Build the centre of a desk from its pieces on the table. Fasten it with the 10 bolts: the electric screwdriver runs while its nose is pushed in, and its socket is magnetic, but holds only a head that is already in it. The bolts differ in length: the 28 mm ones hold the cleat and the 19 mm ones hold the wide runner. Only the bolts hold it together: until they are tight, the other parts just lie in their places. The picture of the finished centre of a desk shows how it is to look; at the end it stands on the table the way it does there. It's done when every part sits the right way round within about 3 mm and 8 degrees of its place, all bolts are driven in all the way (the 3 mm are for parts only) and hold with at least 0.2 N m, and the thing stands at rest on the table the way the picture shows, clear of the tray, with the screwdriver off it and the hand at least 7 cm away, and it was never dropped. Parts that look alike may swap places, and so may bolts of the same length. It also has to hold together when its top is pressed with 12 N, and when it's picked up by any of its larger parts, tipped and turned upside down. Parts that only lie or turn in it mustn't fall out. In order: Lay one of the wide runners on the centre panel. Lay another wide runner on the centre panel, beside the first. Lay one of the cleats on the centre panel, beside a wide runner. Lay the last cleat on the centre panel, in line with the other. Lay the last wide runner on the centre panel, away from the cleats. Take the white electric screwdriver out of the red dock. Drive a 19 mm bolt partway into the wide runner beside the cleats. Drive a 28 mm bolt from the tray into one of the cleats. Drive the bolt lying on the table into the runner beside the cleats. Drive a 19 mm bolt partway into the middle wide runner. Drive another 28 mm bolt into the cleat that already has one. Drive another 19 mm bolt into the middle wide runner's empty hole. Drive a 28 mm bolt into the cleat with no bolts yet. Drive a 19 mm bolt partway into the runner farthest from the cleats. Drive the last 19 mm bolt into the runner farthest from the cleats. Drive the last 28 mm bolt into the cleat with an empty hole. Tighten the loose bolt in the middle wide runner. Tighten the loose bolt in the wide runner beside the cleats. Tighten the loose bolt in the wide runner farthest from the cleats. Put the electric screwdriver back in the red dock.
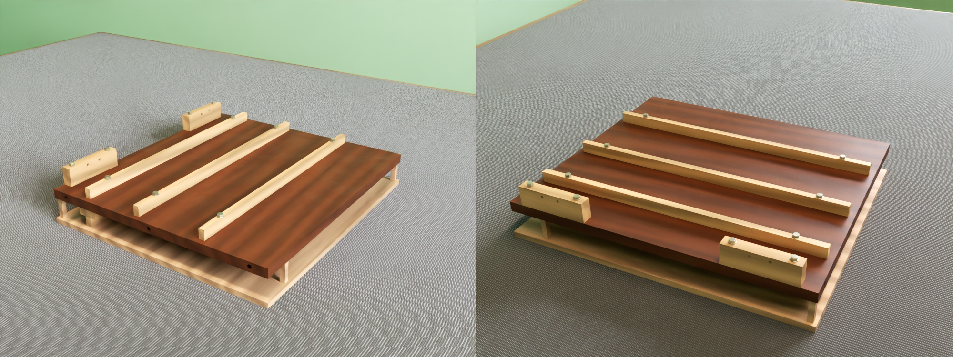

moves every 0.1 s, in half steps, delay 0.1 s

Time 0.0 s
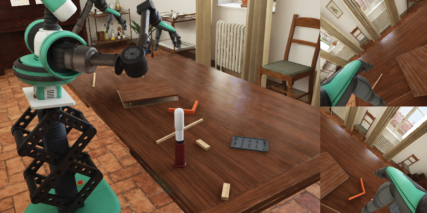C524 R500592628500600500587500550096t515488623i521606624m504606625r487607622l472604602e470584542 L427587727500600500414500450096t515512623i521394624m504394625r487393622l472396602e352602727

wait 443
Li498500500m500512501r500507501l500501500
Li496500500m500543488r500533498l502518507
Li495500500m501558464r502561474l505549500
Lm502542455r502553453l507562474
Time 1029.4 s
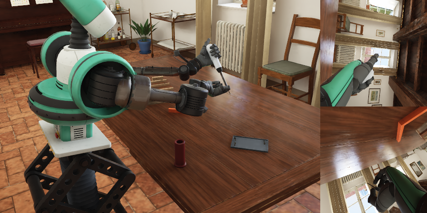C524 R573639599598493520488558581004t518533606i518561608m506543574r491540566l479539560e519604491 L563588621570430484457477413000t569406579i521466576m505472565r489473561l474468568e438613612

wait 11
R497502497500502500500 L497494501
R494506494502502501500 L494488504
R491510490505506504500 L490480509
R493512485510510508500 L488472515
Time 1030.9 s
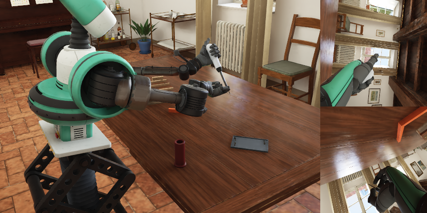C524 R573639598598493519488558581004t518533606i518561608m506543574r491540566l479539560e519605491 L563587622570430485457477413000t569406579i521466576m505472565r489473561l474468568e438613613

R492512480517516512500 L482472526502498501500
R493512478522520514500 L473476535503494503500e474486525
R495510479524522517500 L461488550506490508500
R497508480524522517500i500499500 L454496564507486511500
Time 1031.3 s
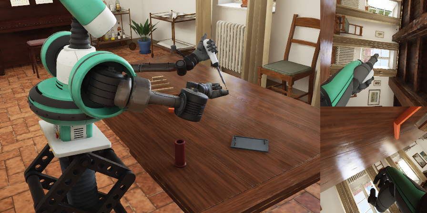C524 R572643594600500508493547588004t518533606i518561608m506543574r491540566l479539560e518609489 L559583627571431485459477412000t569406579i521466576m505472565r489473561l474468568e434611616

R497508480524522517500t500502499i500498499m500500499l500500499 L449504577507484511500
R497508480524522517500t500505498i500495498m500500497r500500498l500501498e496512499 L447506583509482512500e449486531
R499508480524522517500t500500501i500500501m500501500r499500500l500501500 L444508586508482513500
R500508481524524517500t500498501i500501501l500500501 L444506586508482513500
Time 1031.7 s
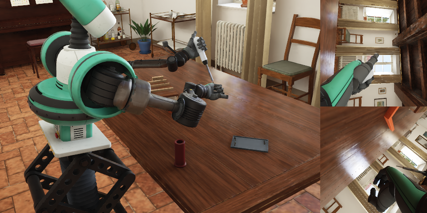C524 R571645589599513493502531595001t518535605i518559607m506543573r491540565l479539559e517612488 L549584642578438490472479406000t569406579i521466576m505472565r489473561l474468568e423609623

R499510480524524517500t500498501m500500502 L443508582508482513500e450482520
R497510480524522515500m500500501r500500501 L440506578511480512500
R497508478524522515500 L441506577510480514500
R499508478524522517500 L443506577508480513500
